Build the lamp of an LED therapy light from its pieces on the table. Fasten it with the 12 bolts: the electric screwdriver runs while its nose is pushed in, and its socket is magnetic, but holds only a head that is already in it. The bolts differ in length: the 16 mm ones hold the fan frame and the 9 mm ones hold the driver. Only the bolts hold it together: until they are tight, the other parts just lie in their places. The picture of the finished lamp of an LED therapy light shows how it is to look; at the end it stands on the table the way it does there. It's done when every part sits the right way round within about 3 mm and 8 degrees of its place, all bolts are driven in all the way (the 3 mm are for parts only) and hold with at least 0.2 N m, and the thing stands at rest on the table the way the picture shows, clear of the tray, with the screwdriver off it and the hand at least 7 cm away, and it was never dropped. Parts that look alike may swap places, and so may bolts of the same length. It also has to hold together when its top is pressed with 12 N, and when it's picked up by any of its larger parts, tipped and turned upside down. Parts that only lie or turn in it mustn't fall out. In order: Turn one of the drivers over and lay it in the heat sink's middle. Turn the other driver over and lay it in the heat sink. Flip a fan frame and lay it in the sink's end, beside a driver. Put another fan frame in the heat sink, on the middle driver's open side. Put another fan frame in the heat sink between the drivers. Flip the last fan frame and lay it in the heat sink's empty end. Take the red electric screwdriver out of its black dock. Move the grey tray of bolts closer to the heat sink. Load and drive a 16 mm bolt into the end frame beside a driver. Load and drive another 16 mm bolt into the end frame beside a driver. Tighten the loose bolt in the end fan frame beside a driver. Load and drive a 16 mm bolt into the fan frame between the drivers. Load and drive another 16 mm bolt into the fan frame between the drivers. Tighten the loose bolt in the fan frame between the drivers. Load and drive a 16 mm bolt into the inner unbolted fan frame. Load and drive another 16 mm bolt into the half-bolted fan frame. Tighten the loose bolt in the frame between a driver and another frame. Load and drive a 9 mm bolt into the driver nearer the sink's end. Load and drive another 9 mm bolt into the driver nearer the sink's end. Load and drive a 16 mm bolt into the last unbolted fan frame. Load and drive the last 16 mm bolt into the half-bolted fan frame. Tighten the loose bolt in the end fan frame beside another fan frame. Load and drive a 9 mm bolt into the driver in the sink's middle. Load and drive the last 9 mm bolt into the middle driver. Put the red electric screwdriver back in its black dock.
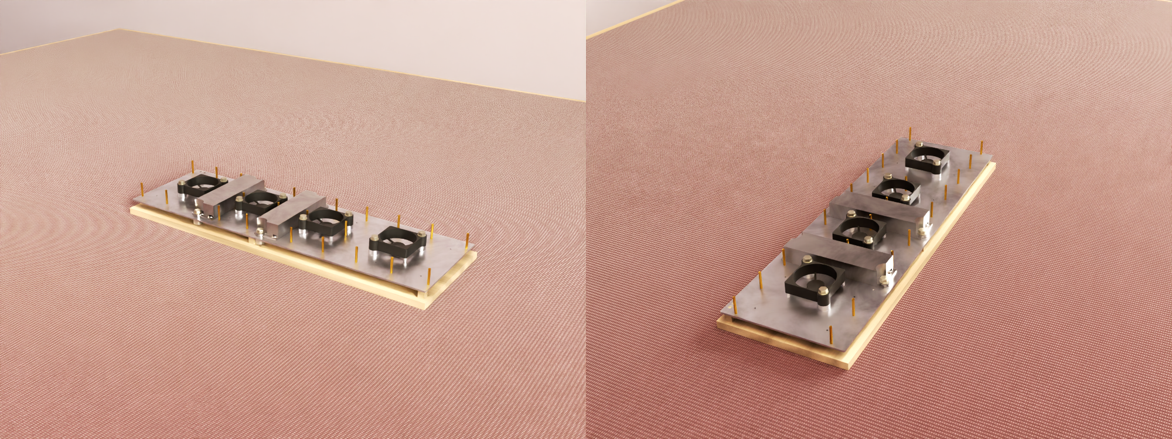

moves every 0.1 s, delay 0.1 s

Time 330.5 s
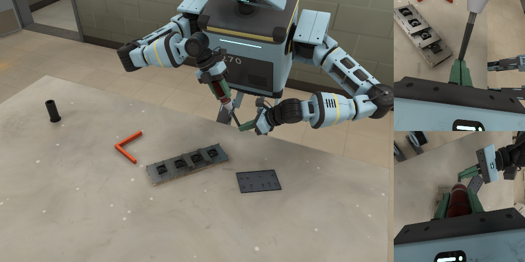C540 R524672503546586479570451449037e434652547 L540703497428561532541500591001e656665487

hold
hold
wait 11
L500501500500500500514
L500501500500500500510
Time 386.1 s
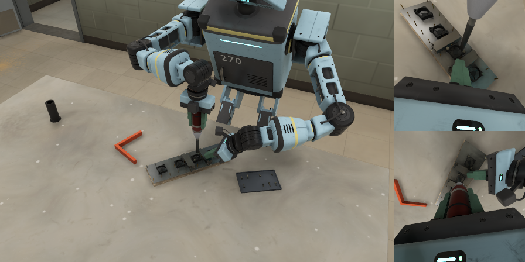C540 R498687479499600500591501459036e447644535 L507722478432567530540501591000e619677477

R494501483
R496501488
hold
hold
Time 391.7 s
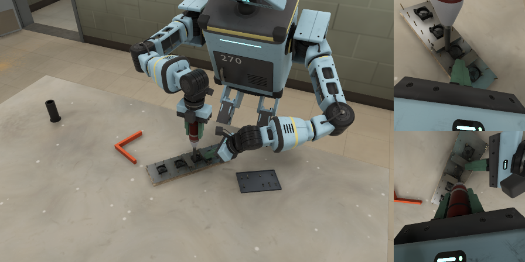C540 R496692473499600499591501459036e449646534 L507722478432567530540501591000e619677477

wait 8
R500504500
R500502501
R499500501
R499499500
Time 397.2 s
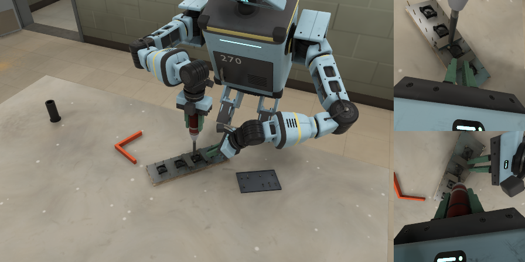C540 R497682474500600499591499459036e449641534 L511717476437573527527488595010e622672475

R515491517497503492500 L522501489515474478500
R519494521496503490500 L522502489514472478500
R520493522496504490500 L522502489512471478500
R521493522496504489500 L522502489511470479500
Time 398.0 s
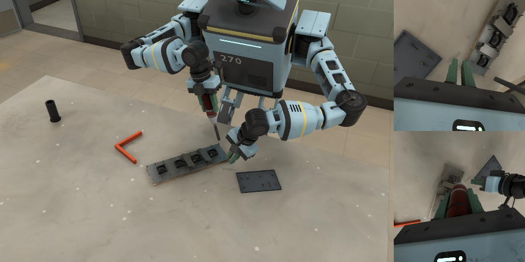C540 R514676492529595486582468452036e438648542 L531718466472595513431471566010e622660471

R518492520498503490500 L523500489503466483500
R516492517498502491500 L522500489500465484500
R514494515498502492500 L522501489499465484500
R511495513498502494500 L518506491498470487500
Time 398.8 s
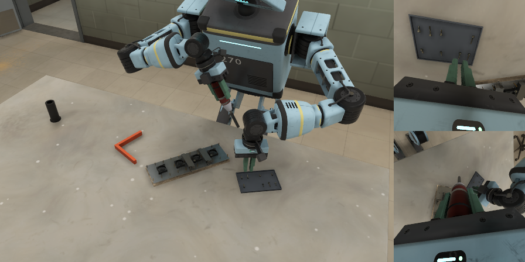C540 R524672503545587479571451449036e435654546 L545723459500600501400500497010e620658470

R501499501500500499500 L501505500
L500503500
L500502500
hold
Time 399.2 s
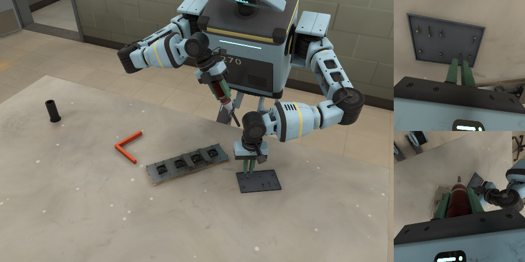C540 R524672503546586479570450449036e435654547 L545724459501600501400501497010e620658470

hold
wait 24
L500502500500501500500
L500504501
L501506501500501500500e500499500
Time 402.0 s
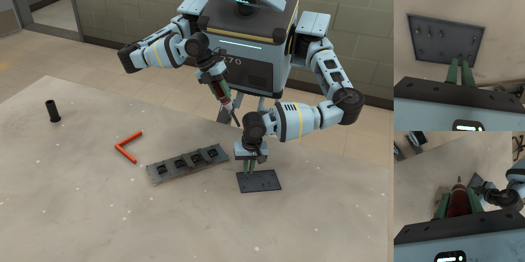C540 R524672503546586479570450449036e435654547 L545725459501600501400501498010e620659470

L501506501499502500500
L500505500
L500506500
L500506500
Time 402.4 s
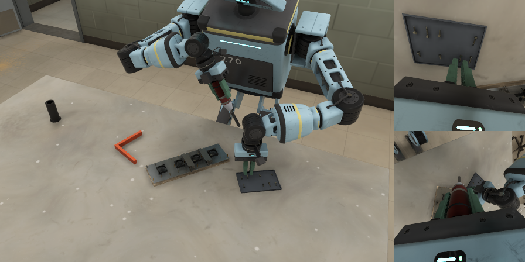C540 R524672503546586479570450449036e435654547 L545727459501600500400501500010e620659470

L500505500
L500505500
L500505500
hold
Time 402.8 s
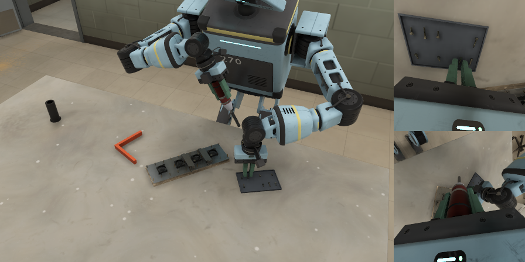C540 R524672503546586479570450449036e435654547 L545730459501600500400501500010e620660470

L500500500
hold
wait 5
L500500500500500500490
hold
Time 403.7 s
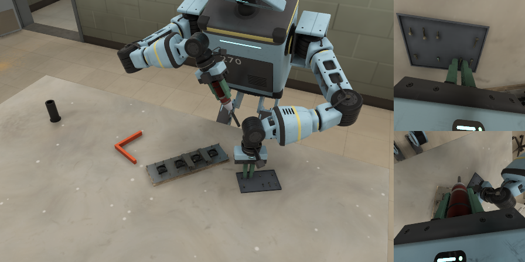C540 R524672503546586479570450449036e435654547 L545730459501600500400501500003e620660470

hold
hold
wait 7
L500499500
L500492500
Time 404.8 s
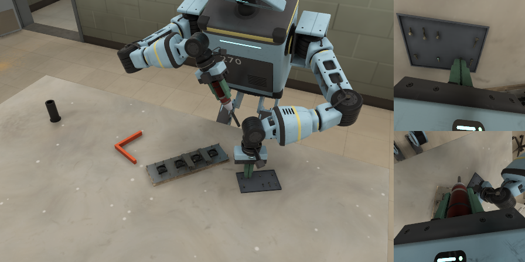C540 R524672503546586479570450449036e435654547 L545730459501600500400501500002e620660470

L500482500500500501500
L501473501501502501500
L501469504501507503500
L500478511502518508500
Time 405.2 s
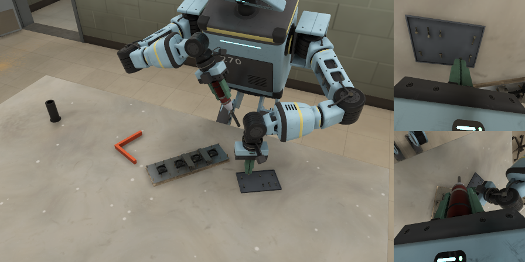C540 R524672503546586479570450449036e435654547 L545721459499600501400499503002e622656470

L500490518504528513500
L502496521503533515500
L503497522501533517500
L503497522499533518500
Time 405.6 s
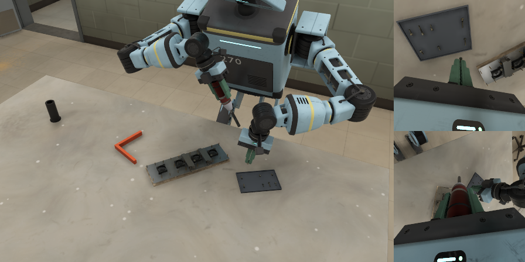C540 R524672503546586479570450449036e435654547 L546716467482598508412480542002e634657473

L502497521497533518500e528502511
L502497521495532519500
L502497521494531520500
L501496522493530520500
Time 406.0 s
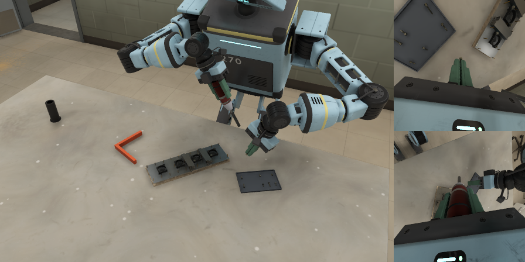C540 R524672503546586479570450449036e435654547 L547715476462591517450464579002e645659478

L501495522491529521500
L501495522489528522500
L501494521487527523500
L502494520486526524500
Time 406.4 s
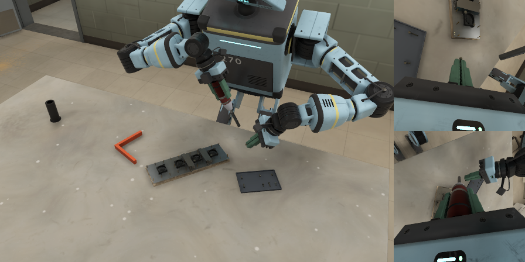C540 R524672503546586479570450449036e435654547 L547713486444579525500469595002e655661484

L502494520485524523500
L496491520487519520500
L490488518489514515500e503501502
L489490513494508508500
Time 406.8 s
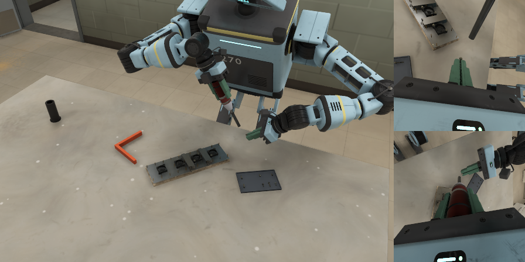C540 R524672503546586479570450449036e435654547 L546709495430564532536494593002e660662489

L492493507498503503500
L495496503
L497498501
L498499500
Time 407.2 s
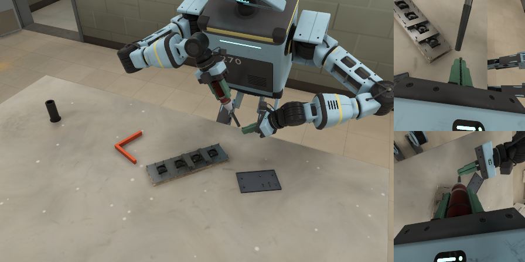C540 R524672503546586479570450449036e435654547 L543707497428562533541499591002e659663487

L499499500
hold
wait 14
L500499500
L498498498
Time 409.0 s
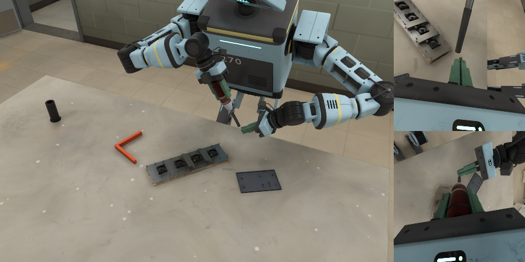C540 R524672503546586479570450449036e435654547 L543706497429562533541499591002e658663487

L497498496
L497497496
L496496497
L497496499
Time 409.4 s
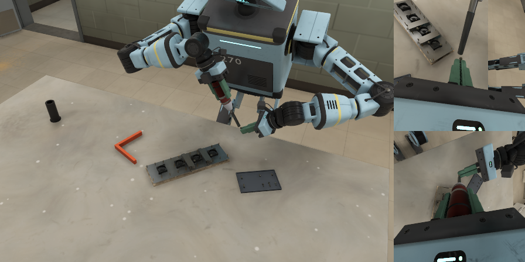C540 R524672503546586479570450449036e435654547 L542705496429562533541499591002e657663486

L498496501
L498496501
L498496501
L498495500
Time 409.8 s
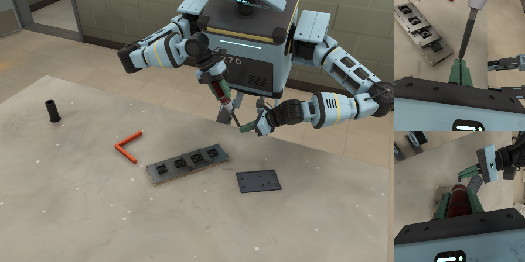C540 R524672503546586479570450449036e434654547 L541704496429562532541499591002e656662486

L497494501
L497494501
L497494501
L497494501
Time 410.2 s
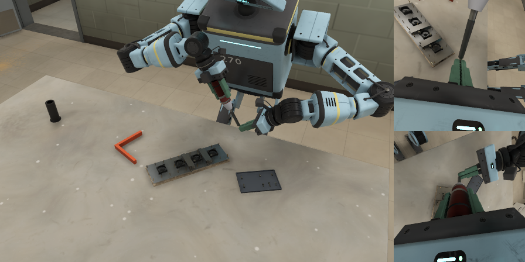C540 R524671503546586479570450449036e434653547 L540703496429563532541499591002e656662485

L497494502
L497495502
hold
hold
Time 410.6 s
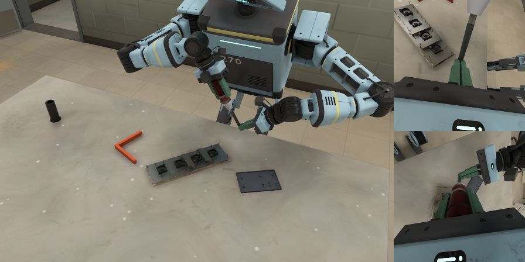C540 R524671503546586479570450450036e434653547 L539702496429563532541499591002e655662485

hold
L499499500
L500501500
L501502500
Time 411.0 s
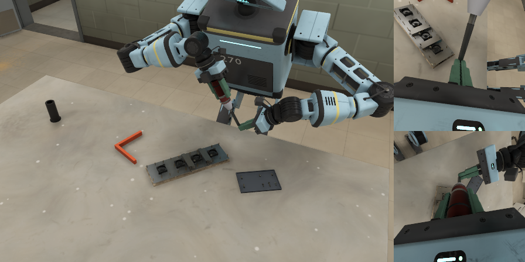C540 R524671503546586479571450449036e434653547 L540702496429563532541499591000e655662485

L502502501
L501503500
hold
R500499500500500500500 L500499500
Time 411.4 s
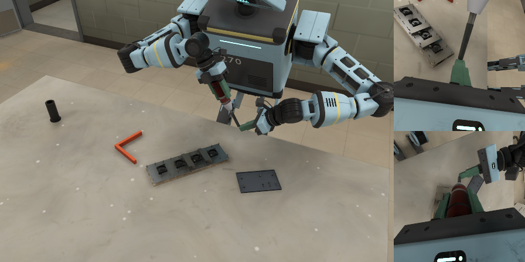C540 R524672503545587479571451449036e435654546 L540703496429562533541499591000e656662485

hold
hold
hold
hold
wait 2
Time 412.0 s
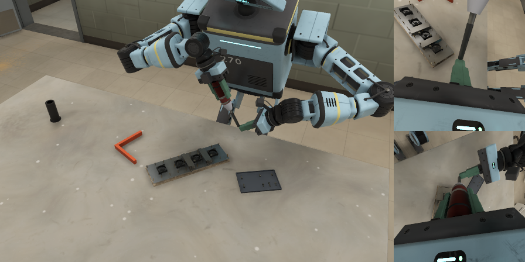C540 R524672503545587479571451449036e435653546 L540703496429562532541499591000e656662485

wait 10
R498498499 L501500499
R492496497500499501500 L505499496
R483495491501499504500 L503499491500498499500
R474501480502498508500 L486504487499496498500
R466507471503496511500 L468509485499494498500
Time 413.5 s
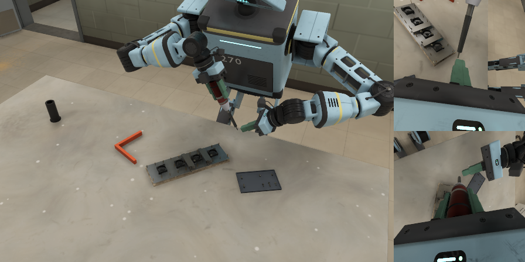C540 R519671500541589481574455449036e434651547 L541702493428563531539499592000e655663485

R461510466504496512500 L460511483500493498500
R460508465503496513500 L460511481500492498500
R461508466503496513500 L461511480499492498500
R462507467504495513500 L461511480498492498500e462507487
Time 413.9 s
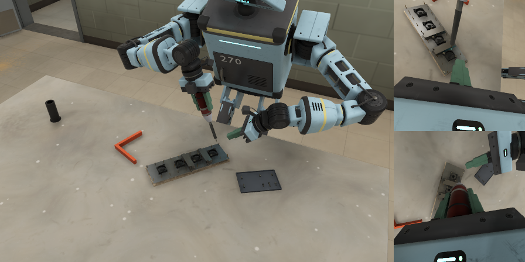C540 R502676486525596489584473452036e437647543 L524707486428565523529498596000e638668478

R461507467504495513500 L459511480499491499500
R463508467504496513500 L458511481499491499500
R468506471503496511500 L459512481499492499500
R474505477502497509500 L461512482499492499500
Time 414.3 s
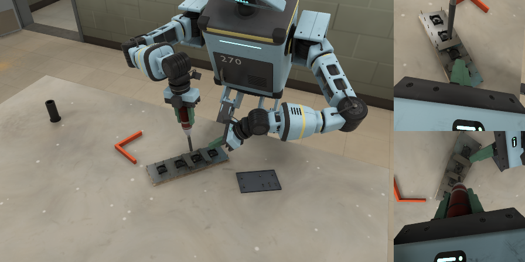C540 R486680472507600497590492457036e444642537 L506712477427567513518499598000e621672474

R483506485501498506500 L466510484499493499500
R491506492501499503500 L473507487499494500500
R497503497 L481505491499496500500
R500500500500500501500 L489504495500497500500
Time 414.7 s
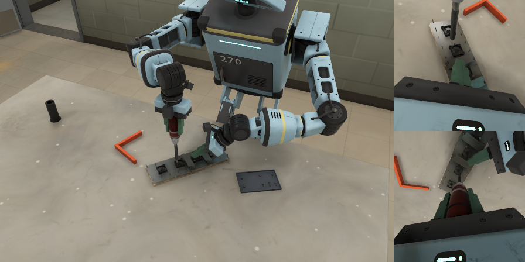C540 R479683466500600500591500459036e446642535 L492716471427568506508500600000e608674474

hold
L499500499
hold
hold
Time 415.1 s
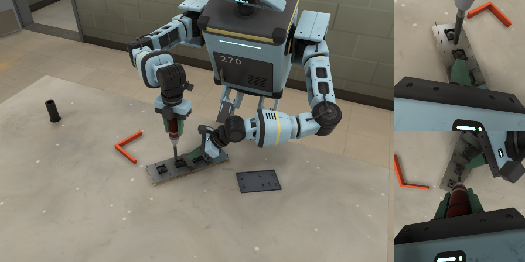C540 R479683466499600500591500459036e447642535 L490717470426568505507500600000e607674474

hold
hold
hold
hold
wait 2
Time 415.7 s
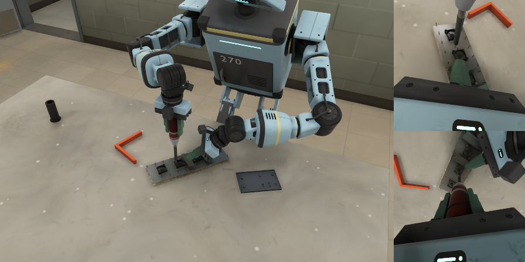C540 R479683466499600500591500459036e446642535 L490717470426568505507500600000e607674474

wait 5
R501500499 L500502500
R502503498 L500507500499500500500e499499500
R502505498 L500510500
R501505499 L500510500
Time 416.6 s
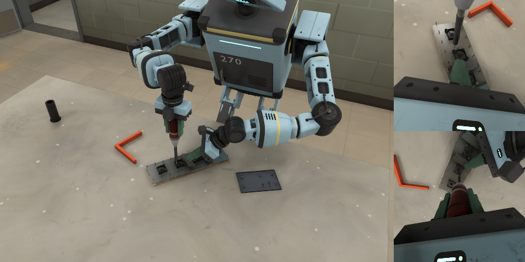C540 R479684466499600500591500459036e447642535 L490719470426568504507501600000e607674475

R501503500 L500509501
R501501501
hold
R500500500
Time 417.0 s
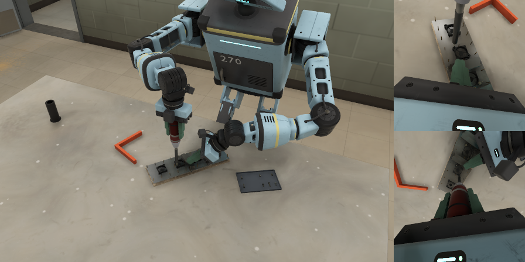C540 R480686466499600500591500459036e447643535 L490721470426568504507501600000e607676475

hold
R500499500
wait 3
L500502500
L500503500
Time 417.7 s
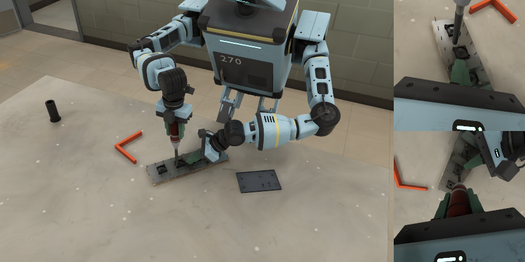C540 R480686466499600500591500459036e447643535 L490721470426568504507501600000e607676475

L500504500
L501505500
hold
hold
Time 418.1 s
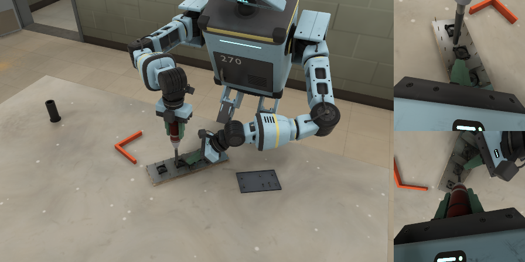C540 R480686466499600500591500459036e447643535 L490722470426567504507501600000e607676475

hold
hold
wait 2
Le499513506
hold
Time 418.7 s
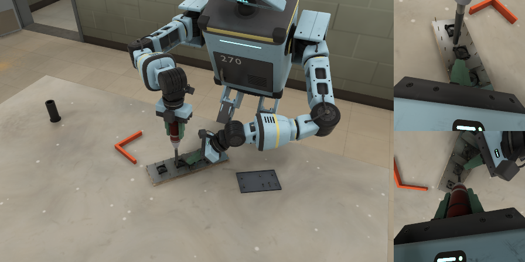C540 R480686466499600500591500459036e447643535 L490722470426567504507501600000e607678476

hold
hold
hold
hold
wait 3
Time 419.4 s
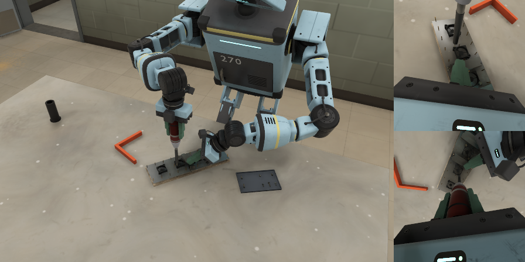C540 R480686466499600500591500459036e447643535 L490722470426567504507501600000e607679477

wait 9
R501500500
R501502500
R500503500
R500504500
R500504500
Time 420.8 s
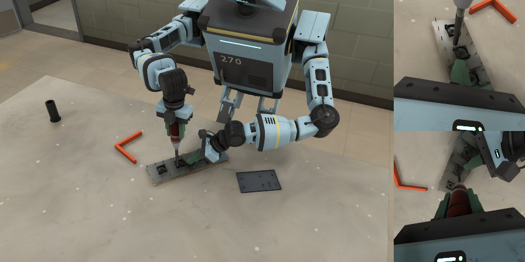C540 R480687466499600500591500459036e447644535 L490722470426567504507501600000e607679477

R500504500
R499504500
R499504500
R499502500
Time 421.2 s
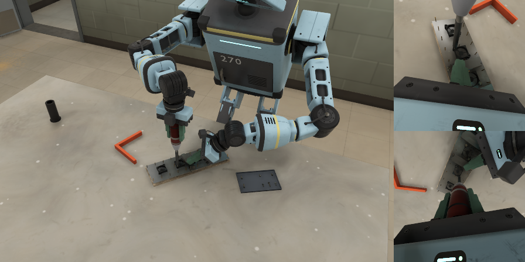C540 R480689466499600500591500459036e447645535 L490722470426567504507501600000e607679477

hold
R500501500
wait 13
R500502499
R500503499
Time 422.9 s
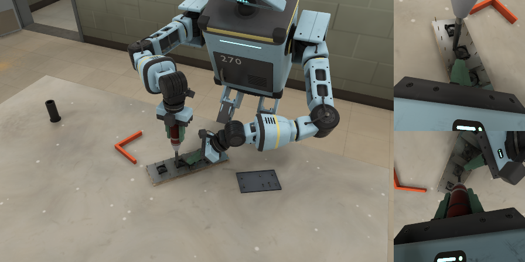C540 R480689466499600499591500459036e447645535 L490722470426567504507501600000e607679477

R500503500
R500503500
hold
R500504499
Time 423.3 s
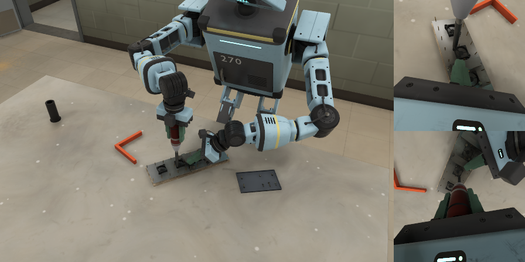C540 R480690466499600499591500459036e447645535 L490722470426567504507501600000e607679477

hold
hold
hold
R500504500
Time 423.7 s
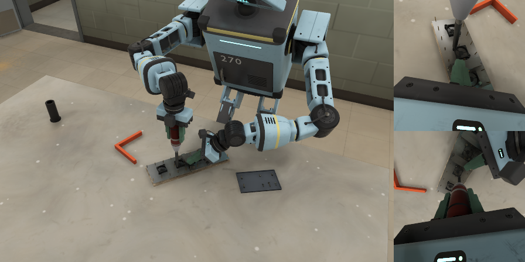C540 R480690466499600500591501459036e447645535 L490722470426567504507501600000e607679477

hold
hold
hold
hold
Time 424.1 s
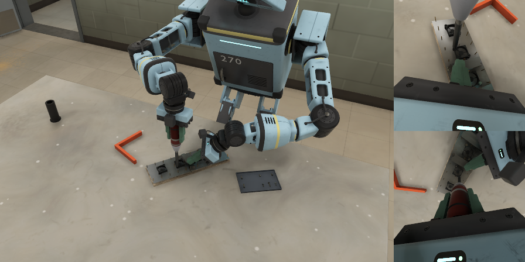C540 R480690466499600499591501459036e447645535 L490722470426567504507501600000e607679477

R499504499
hold
hold
R500504500
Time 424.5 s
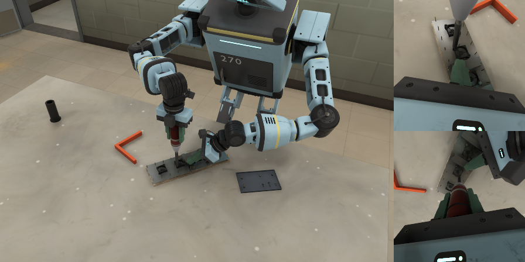C540 R480690466499600500591500459036e447645535 L490722470426567504507501600000e607679477

hold
hold
hold
R500504499
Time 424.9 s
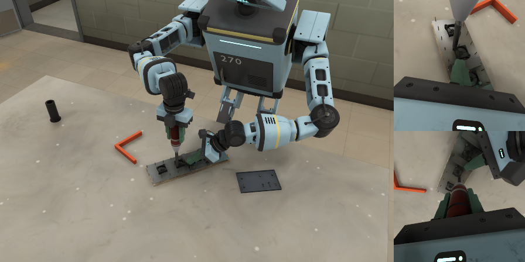C540 R480690466499600499591500459036e447646535 L490722470426567504507501600000e607679477

hold
hold
hold
hold
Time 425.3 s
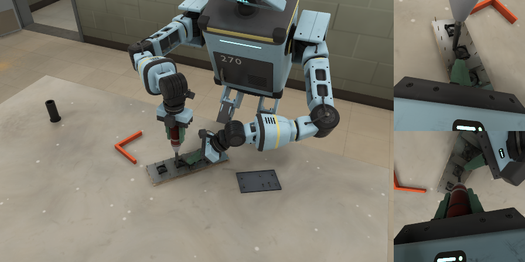C540 R480691466499600500591501459036e447646535 L490722470426567504507501600000e607679477

hold
hold
hold
hold
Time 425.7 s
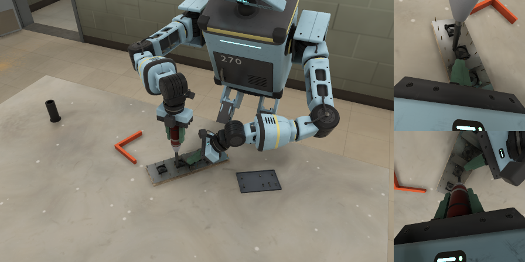C540 R480691466499600500591501459036e447646535 L490722470426567504507501600000e607679477

hold
R500501500
R500499500
R500498500
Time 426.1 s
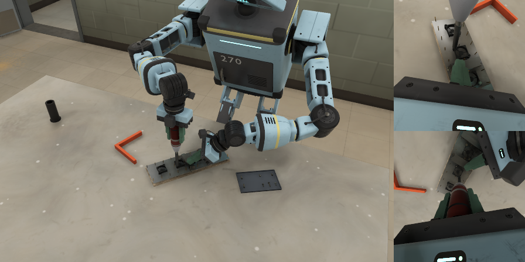C540 R480690466499600499591501459036e447645535 L490722470426567504507501600000e607679477

R500496500
R500494499
R500492499
R501491500
